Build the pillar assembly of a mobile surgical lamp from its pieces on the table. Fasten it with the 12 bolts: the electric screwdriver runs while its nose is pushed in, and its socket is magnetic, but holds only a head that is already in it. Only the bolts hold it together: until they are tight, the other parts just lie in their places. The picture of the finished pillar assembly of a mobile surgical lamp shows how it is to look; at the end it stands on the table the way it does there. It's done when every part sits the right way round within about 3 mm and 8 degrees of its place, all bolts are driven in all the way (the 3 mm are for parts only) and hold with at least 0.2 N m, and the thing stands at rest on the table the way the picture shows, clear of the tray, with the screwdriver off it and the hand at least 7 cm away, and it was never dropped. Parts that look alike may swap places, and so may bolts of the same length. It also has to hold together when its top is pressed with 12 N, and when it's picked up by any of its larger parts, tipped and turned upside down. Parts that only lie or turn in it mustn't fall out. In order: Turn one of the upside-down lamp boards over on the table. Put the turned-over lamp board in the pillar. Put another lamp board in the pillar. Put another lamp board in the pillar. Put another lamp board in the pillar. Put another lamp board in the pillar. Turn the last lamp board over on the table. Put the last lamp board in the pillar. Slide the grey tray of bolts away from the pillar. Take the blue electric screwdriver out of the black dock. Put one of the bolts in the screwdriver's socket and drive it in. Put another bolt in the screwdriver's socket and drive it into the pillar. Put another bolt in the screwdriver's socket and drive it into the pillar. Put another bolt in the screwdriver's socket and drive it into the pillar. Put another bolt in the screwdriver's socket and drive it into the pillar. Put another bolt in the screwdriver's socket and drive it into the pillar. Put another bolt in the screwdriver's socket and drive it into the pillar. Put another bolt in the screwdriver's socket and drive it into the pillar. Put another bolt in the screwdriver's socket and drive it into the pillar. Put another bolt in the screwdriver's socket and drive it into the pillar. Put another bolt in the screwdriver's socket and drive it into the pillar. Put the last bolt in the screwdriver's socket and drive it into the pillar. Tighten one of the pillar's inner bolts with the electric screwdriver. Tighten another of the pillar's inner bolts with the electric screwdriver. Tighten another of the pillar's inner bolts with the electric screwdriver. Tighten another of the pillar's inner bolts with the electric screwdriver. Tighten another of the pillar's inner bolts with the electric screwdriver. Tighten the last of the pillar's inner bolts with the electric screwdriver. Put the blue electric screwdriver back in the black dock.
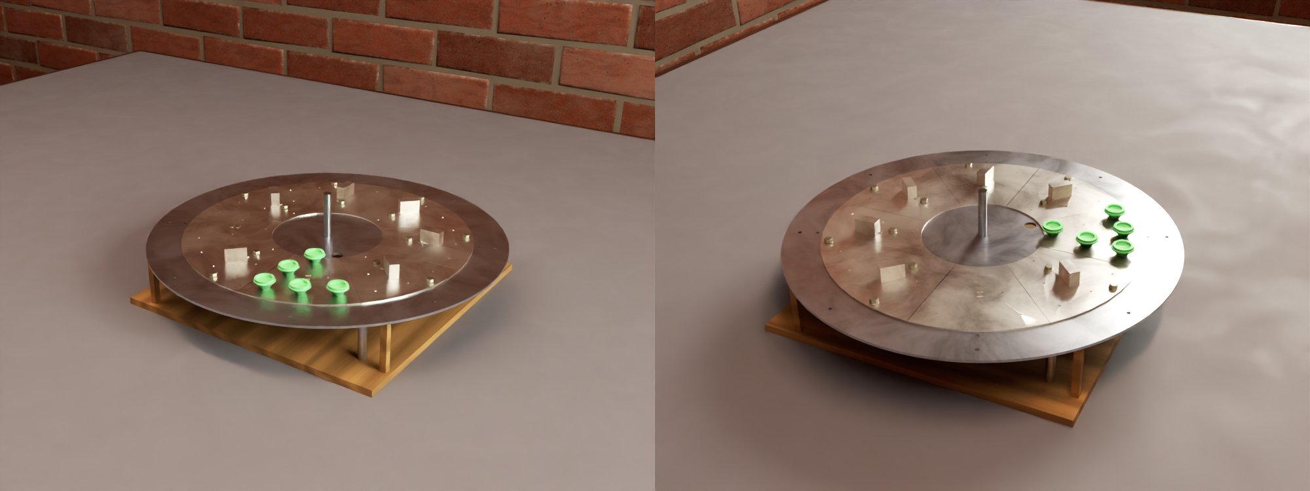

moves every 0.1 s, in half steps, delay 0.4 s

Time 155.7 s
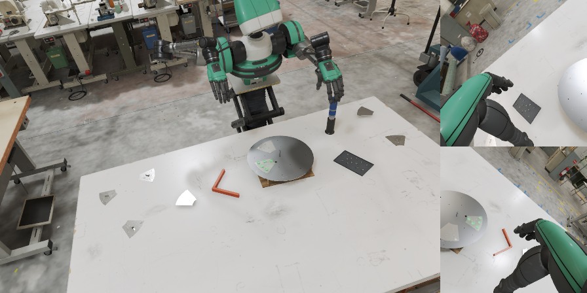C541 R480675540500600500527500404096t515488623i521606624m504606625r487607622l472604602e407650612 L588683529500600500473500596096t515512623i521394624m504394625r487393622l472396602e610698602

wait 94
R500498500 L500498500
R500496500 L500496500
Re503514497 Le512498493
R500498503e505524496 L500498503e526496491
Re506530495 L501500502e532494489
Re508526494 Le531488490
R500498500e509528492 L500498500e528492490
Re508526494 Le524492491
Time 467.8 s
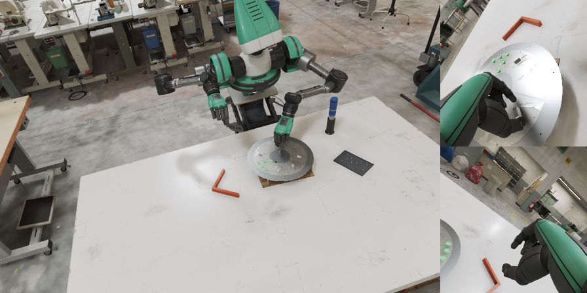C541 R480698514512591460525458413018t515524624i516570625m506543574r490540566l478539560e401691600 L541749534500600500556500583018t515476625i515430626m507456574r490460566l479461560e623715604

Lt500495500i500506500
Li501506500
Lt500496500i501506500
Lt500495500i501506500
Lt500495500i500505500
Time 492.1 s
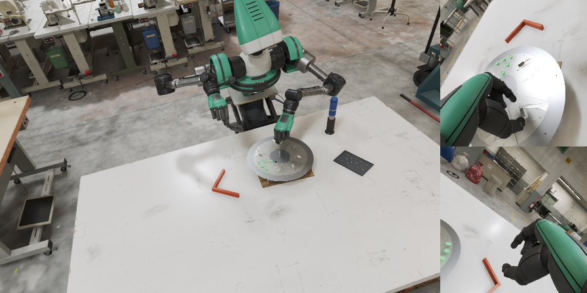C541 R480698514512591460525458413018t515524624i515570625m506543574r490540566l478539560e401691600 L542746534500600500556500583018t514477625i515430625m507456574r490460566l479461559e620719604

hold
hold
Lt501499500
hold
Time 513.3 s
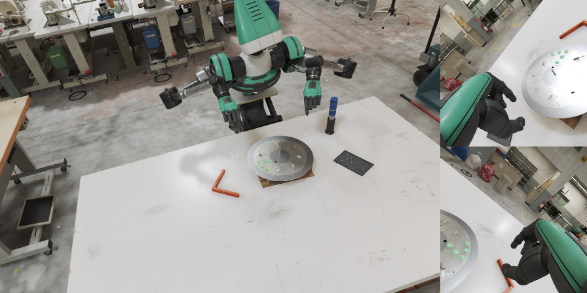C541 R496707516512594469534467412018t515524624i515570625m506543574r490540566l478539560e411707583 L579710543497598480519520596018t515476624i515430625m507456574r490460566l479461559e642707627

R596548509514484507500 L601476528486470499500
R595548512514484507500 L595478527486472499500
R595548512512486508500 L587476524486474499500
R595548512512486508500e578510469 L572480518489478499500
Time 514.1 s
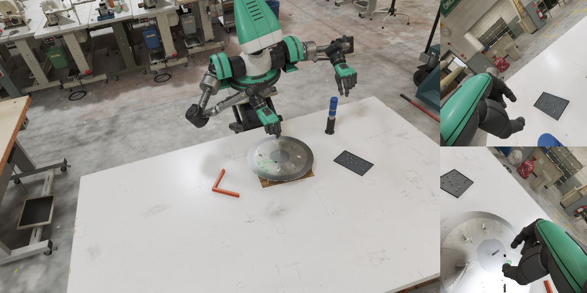C541 R535727522505599490555489418018t515524624i515570625m506543574r490540566l478539560e442719563 L619700553509592461481540590018t515476624i515430625m507456574r490460566l479461559e649695664

R532540504
R511528501
hold
R500500500500500500500
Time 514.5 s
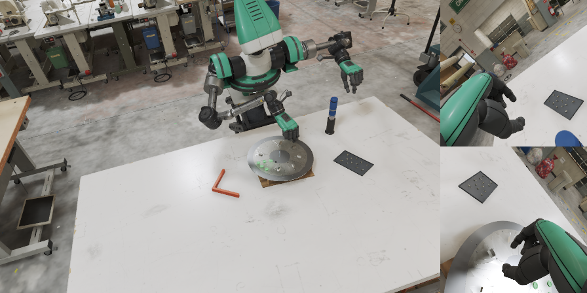C541 R553737524500600499565499424018t515524624i515570625m506543574r490540566l478539560e458721559 L625699555511591460476542588018t515476624i515430625m507456574r490460566l479461559e647691671

hold
hold
hold
hold
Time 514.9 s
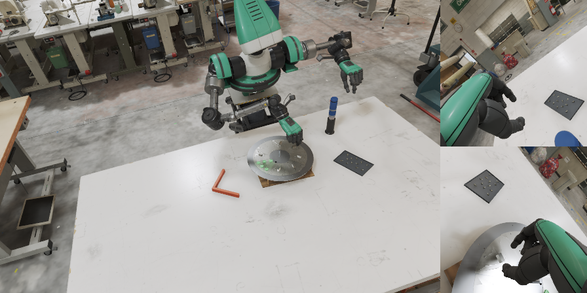C541 R556742524500600500565500424018t515524624i515570625m506543574r490540566l478539560e462723559 L625699555511591459475542587018t515476624i515430625m507456574r490460566l479461559e647691670

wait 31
R498504501
R501514502
R503524503
R503528503
R502528506500498500500
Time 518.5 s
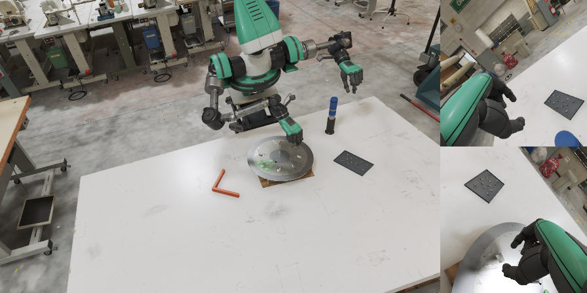C541 R556742524500600500565500424018t515524624i515570625m506543574r490540566l478539560e462723559 L625699555511591460475542587018t515476624i515430625m507456574r490460566l479461559e647691670

R503522503
R501512502
R501506502
hold
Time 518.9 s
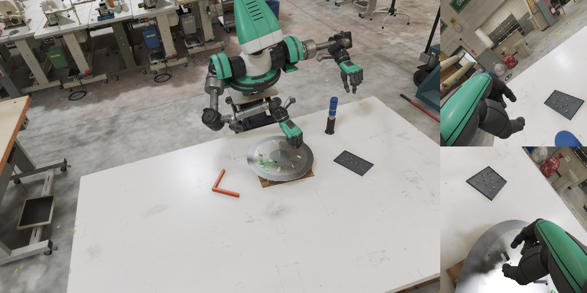C541 R557748525500600500565500424018t515524624i515570625m506543574r490540566l478539560e461726560 L625699555511591460475542587018t515476624i515430625m507456574r490460566l479461559e647691670

hold
Ri500501500
Rt500504500i500497500m500500499l500500499
Rt501509499i501493499m500500497r500501498l500500498
Rt501512498i501489498r500500497l501500497
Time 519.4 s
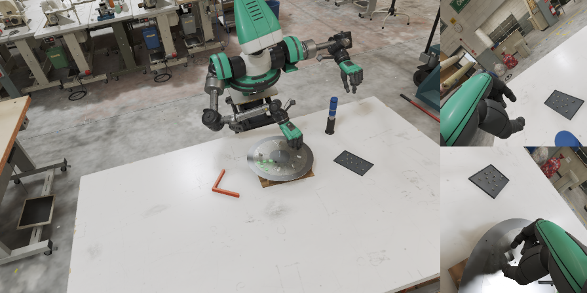C541 R557750525500600500566500425018t515524624i515570625m506543574r490540566l478539560e461726561 L625699555511591460475542587018t515476624i515430625m507456574r490460566l479461559e647691670

R498500501500498500500t500506499i500494499m500500497r500500497
R498500501t499493501i499506501m500500502r500500502l500500501
R498500501500496500500t499489502i499509502r500500502
R500500500500500500500r500500502
Rt500494501i500504501r500500501l500500501
Rt500496500i499503500m500500501
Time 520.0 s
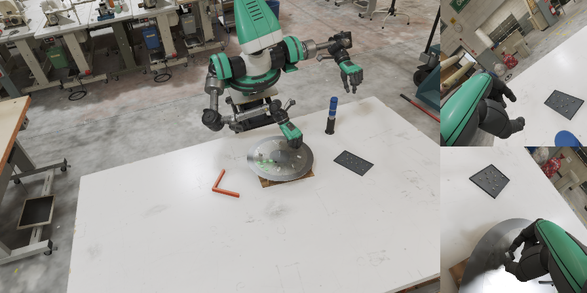C541 R557750525499600500566500425003t516534623i516561624m506543571r490540563l479539557e461726561 L625699555511591460475542587018t515476624i515430625m507456574r490460566l479461559e647691670

Ri499503500
Ri499503500
hold
hold
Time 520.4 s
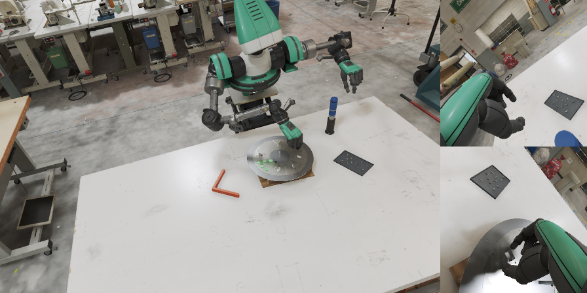C541 R557749525500600500566500425018t515523625i515569625m506543574r490540566l478539559e461726561 L625699555511591459475542587018t515476624i515430625m507456574r490460566l479461559e647691670

R500500500
R499498498
R499496498t500501500
R500492500t500502500
R501486502i500499500
R501482502i500498500
R498476501
R498472501
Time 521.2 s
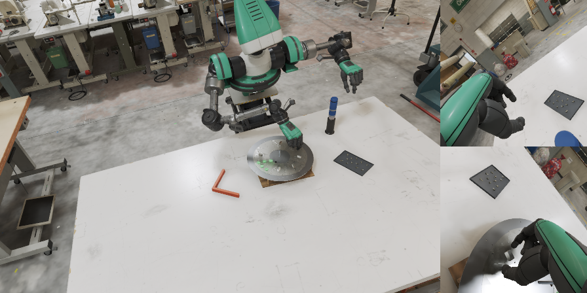C541 R557749525500600500566500425020t515522625i515572625m506543575r490540566l478539559e461726561 L625699555511591460475542587018t515476624i515430625m507456574r490460566l479461559e647691670

R501474502
R501482502
R499490498
R499496498
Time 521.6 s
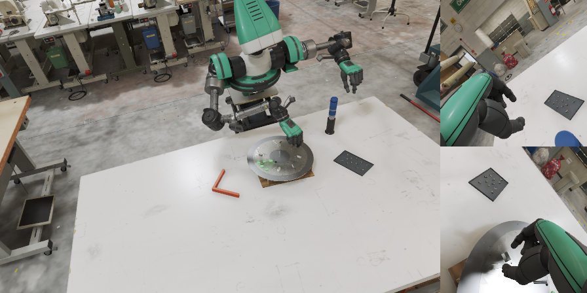C541 R557745525500600500566500425018t515523625i515570625m506543574r490540566l478539559e462725560 L625699555511591460475542587018t515476624i515430625m507456574r490460566l479461559e647691670

hold
hold
hold
hold
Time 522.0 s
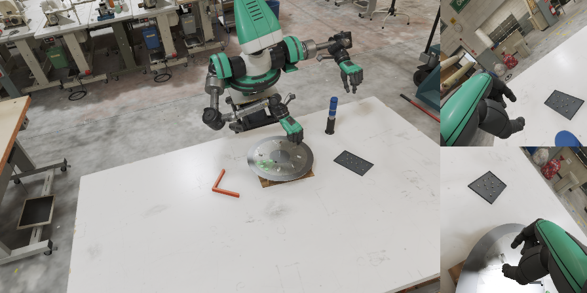C541 R557742525500600500566500425018t515523625i515570625m506543574r490540566l478539559e462723559 L625699555511591460475542587018t515476624i515430625m507456574r490460566l479461559e647691670

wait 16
R503500485500508500500
R508500462500518500500
R512500443500526500500
R515500433500530500500
R514500439500528500500
R510498453499522498500
R504498473499512498500
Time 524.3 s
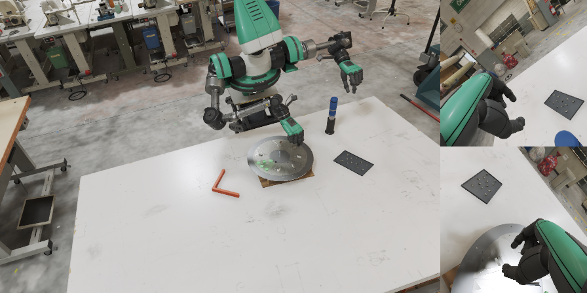C541 R557742521500600500561500421018t515523625i515570625m506543574r490540566l478539559e465723559 L625699555511591460475542587018t515476624i515430625m507456574r490460566l479461559e647691670

hold
R500498500
hold
hold
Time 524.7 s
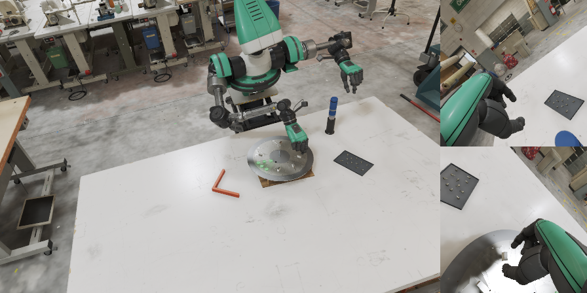C541 R561742508500600501544501410018t515523625i515570625m506543574r490540566l478539559e473720558 L625699555511591460475542587018t515476624i515430625m507456574r490460566l479461559e647691670

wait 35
R499500498500502500500
R492500491500512500500
R486498480500526500500
R479498468500540500500e512486495
R472498460498550501500
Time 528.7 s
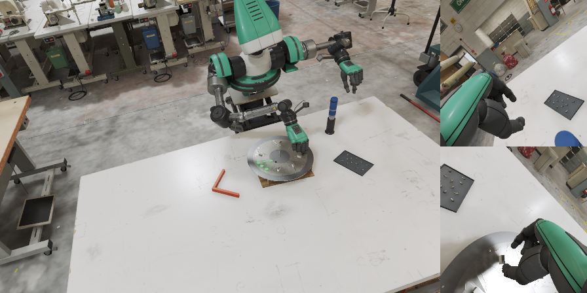C541 R561742508500600501544500410018t515523625i515570625m506543574r490540566l478539559e473720558 L625699555511591460475542587018t515476624i515430625m507456574r490460566l479461559e647691670

R470500457498552501500
R472500460500550500500
R478498467500542500500
R482496476498530501500
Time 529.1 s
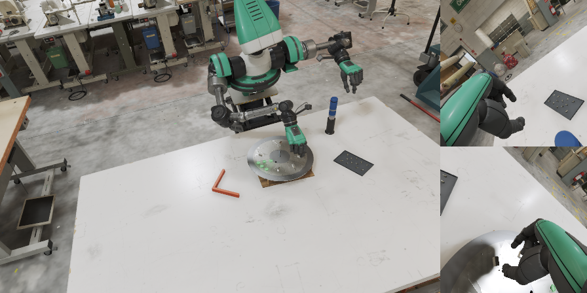C541 R558742504500600501527501404018t515523625i515570625m506543574r490540566l478539559e475719557 L625699555511591460475542587018t515476624i515430625m507456574r490460566l479461559e647691670

R490498488498516501500
hold
hold
hold
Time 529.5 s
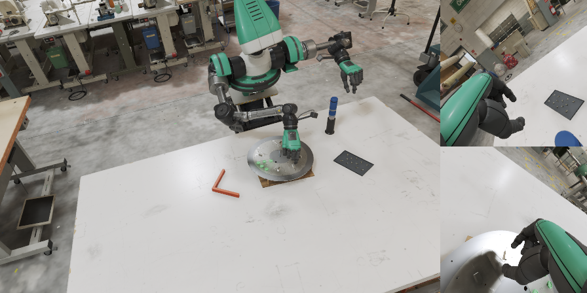C541 R552742495501600501491501400018t515523625i515570625m506543574r490540566l478539559e480716557 L625699555511591460475542587018t515476624i515430625m507456574r490460566l479461559e647691670

hold
hold
hold
hold
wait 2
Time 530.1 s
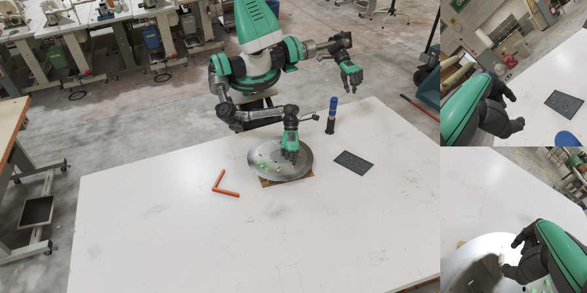C541 R551742494500600500484500401018t515523625i515570625m506543574r490540566l478539559e481715557 L625699555511591460475542587018t515476624i515430625m507456574r490460566l479461559e647691670

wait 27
R500502500
R505512503
R509522505500502500500
R509526505
R508526504
R504522502
R501516502
hold
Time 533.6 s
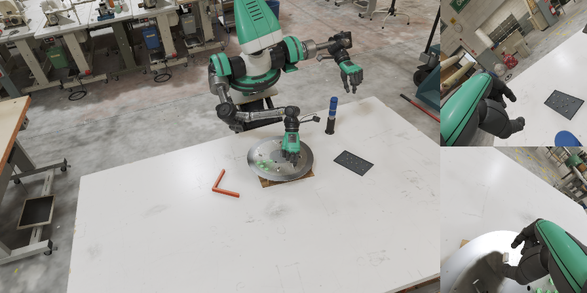C541 R552745494500600500484500401018t515523625i515570625m506543574r490540566l478539559e482716557 L625699555511591460475542587018t515476624i515430625m507456574r490460566l479461559e647691670

hold
hold
hold
hold
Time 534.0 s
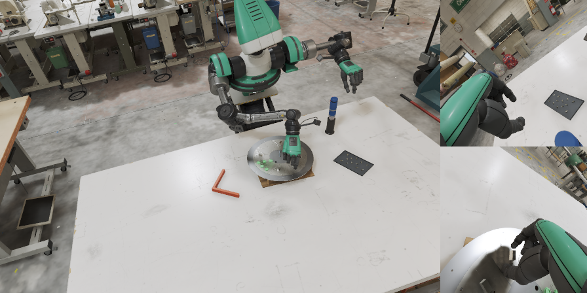C541 R553749495500600500483500401018t515523625i515570625m506543574r490540566l478539559e483719558 L625699555511591460475542587018t515476624i515430625m507456574r490460566l479461559e647691670

hold
R498500501
R498500504
R498500504
R498500504
hold
R497498503
R497498503
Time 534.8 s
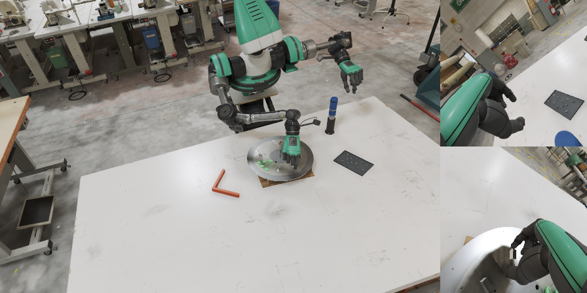C541 R553749495500600500484500401018t515523625i515570625m506543574r490540566l478539559e482719558 L625699555511591460475542587018t515476624i515430625m507456574r490460566l479461559e647691670

Li500501500
hold
hold
hold
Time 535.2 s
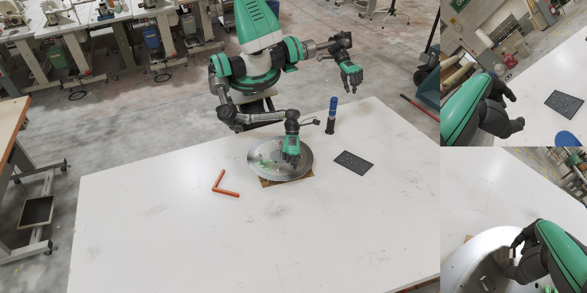C541 R553749496500600500483500401018t515523625i515570625m506543574r490540566l479539559e482719558 L625699555511591460475542587018t515476624i515430625m507456574r490460566l479461559e647691670

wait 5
R500498500
R500498497
R502492496
R500486497
R499480498
R497474500
R500472500
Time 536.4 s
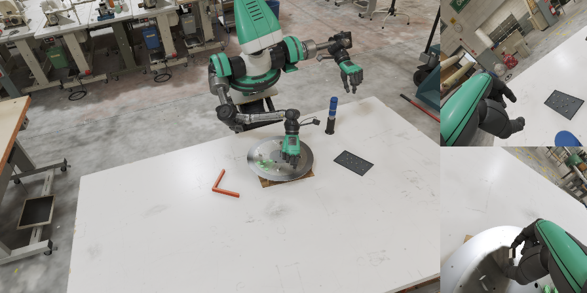C541 R553749495500600500483500401018t515523625i515570625m506543574r490540566l479539559e482719558 L625699555511591460475542587018t515476624i515431625m507456574r490460566l479461559e647691670

R500472500
R498482501e499486496
hold
hold
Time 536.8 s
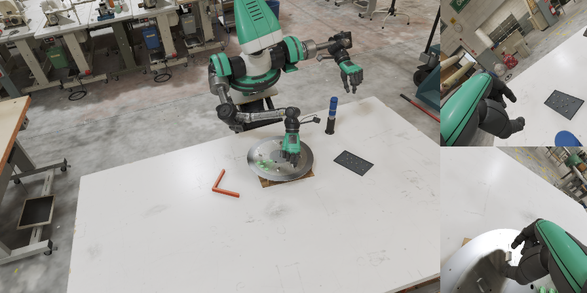C541 R552744495500600500483500401018t515523625i515570625m506543574r490540566l479539559e483717558 L625699555511591460475542587018t515476624i515431625m507456574r490460566l479461559e647691670

R500500500
hold
hold
hold
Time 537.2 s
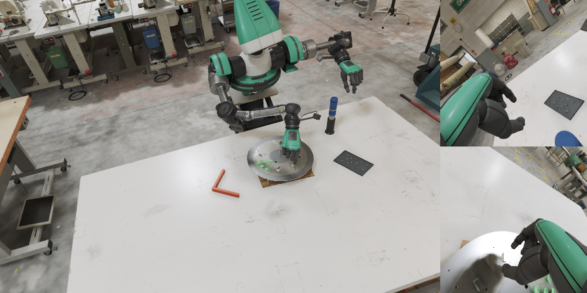C541 R552741495500600500483500401018t515523625i515570625m506543574r490540566l479539559e482715557 L625699555511591459475542587018t515476624i515431625m507456574r490460566l479461559e647691670

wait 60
Lt507497501i500499499m500500502
Lt531483496i503496495m499496509r499499505l500500501
Lt548464483i505494488m498485524r498493518l498500507
Lt543448467i506491484m498469531r497478532l494490521
Lt520448461i504492488m499465525r498466531l493477527
Lt500463471i503495495r498471518l489475521
Lt495484487i501497497m501489503r499484506l493484509
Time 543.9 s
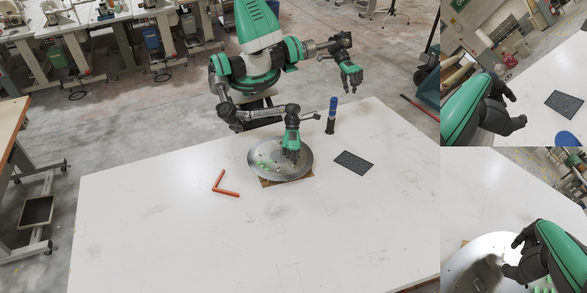C541 R552742495500600500483500401018t515523625i515570625m506543574r490540566l479539559e482715557 L625699555511591460475542587010t537466623i517429622m506454581r490460570l479461560e647691670

Lt494494496r500493502l498493503
Lt497498499i500499498m500499500r500497501l499496501
hold
hold
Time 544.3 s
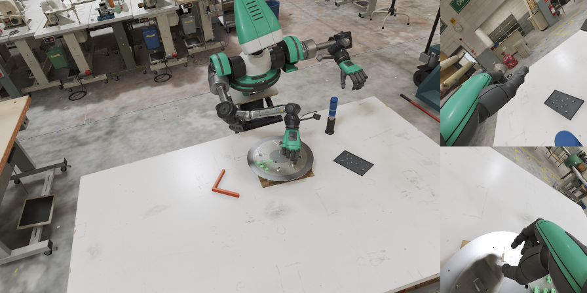C541 R552742495500600500483500401018t515523625i515570625m506543574r490540566l479539559e482715557 L625699555511591460475542587000t570411584i522421607m504419611r487428604l470441588e647691670

hold
hold
hold
R494494502500498500500 L496500495500502500500
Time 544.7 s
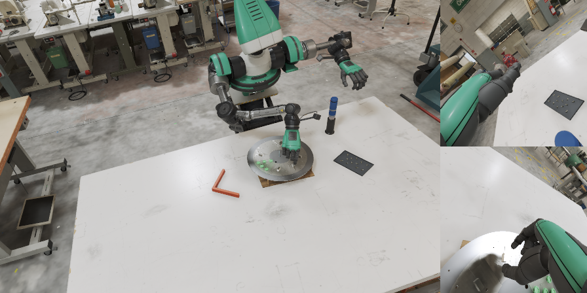C541 R552742495500600500483500401018t515523625i515570625m506543574r490540566l479539559e482715557 L625699555511591460475542587000t564405580i523419605m505416611r487422606l468432591e647691670

R478484508497496500500 L489500483500510500500
R458474512493492501500 L478502467500518500500
R439462517490490500500 L467502447502526499500
R424456521487488500500 L461502434502532499500
R417454522486486501500 L457502429501538502500
R414452525486484501500 L454502426501540502500
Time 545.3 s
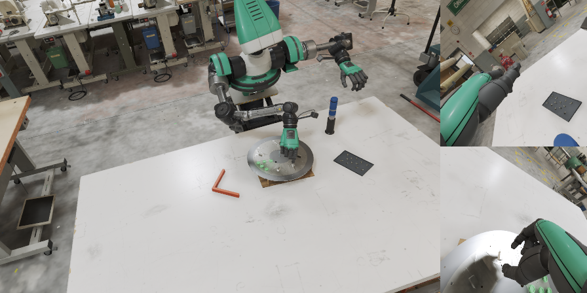C541 R549739496500600498486498401018t515523625i515570625m506543574r490540566l479539559e480715557 L623699552509591459479542588000t564405580i523419605m505416611r487422606l468431591e648692669

R412448529486484501500e399490516 L453502425500540500500
R411448530487484500500 L452504423500540500500
R411446527487486500500 L455506423500540500500
R412446526487486500500 L456508425500540500500
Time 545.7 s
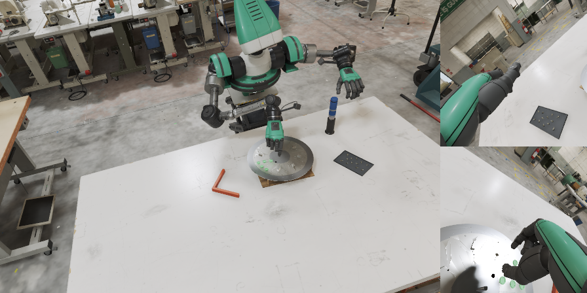C541 R533730500500599488495488401018t515523625i515570625m506543574r490540566l479539559e462718557 L614700538499592460502540592000t564405580i523419605m505416611r487422606l468431591e648701652

R411446524486484499500 L456508425500538500500
R410448523486484499500 L453508425499538498500
R408448524486484499500e398460574 L453506425499540498500
R411448524487486497500 L456506428500538500500
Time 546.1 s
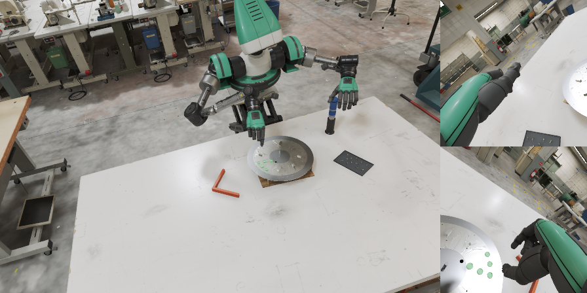C541 R514719505502597477506477403018t515523625i515570625m506543574r490540566l479539559e441716562 L604701522487592463530539587000t564405580i523419605m505416611r487422606l468431591e643708631

R420452522487486497500 L459506435500534500500
R431460521487488497500 L466508443499528498500
R447468515490490498500 L476504455499520498500
R465476511496492498500 L483502470499514498500
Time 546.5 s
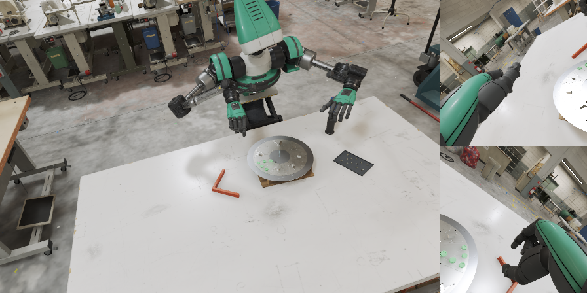C541 R495708510506594467517466408018t515523625i515570625m506543574r490540566l479539559e419710575 L593703505477592469554538575000t564405580i523419605m505416611r487422606l468431591e632708612

R483488504499496498500 L494500487
hold
hold
hold
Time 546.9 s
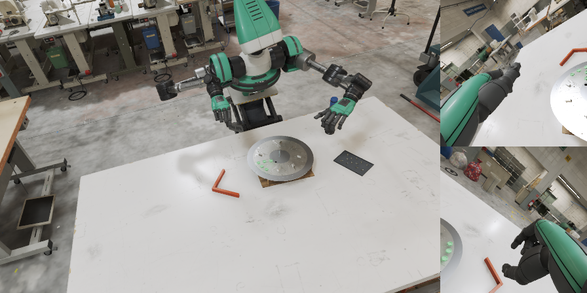C541 R482699514511591460525458412018t515523625i515570625m506543574r490540566l479539559e401693598 L586704494472593475569538562000t564405580i523419605m505416611r487422606l468431591e616701596

hold
B500502500
L500500500 B500511500
B500525500
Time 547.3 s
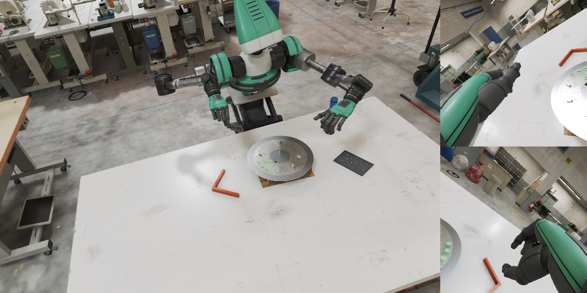C541 R481699514512591460525458413018t515523625i515570625m506543574r490540566l479539559e401691600 L586704493472593475569538562000t564405580i523419605m505416611r487422606l468431591e616700595

L510500502501500502500 B501539500
B501550501
L507500502 B501555501
L501500502 B501554500
B501548500
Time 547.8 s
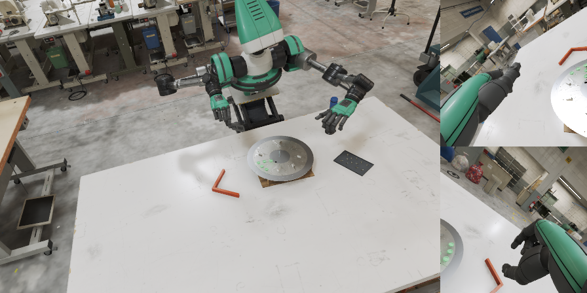C541 R484700515512591460524458412018t515523625i515570625m506543574r490540566l479539559e406691601 L589704494473593475569537562000t564405580i523419605m505416611r487422606l468431591e620700597

R494500499 B500537500
B500523501
hold
hold
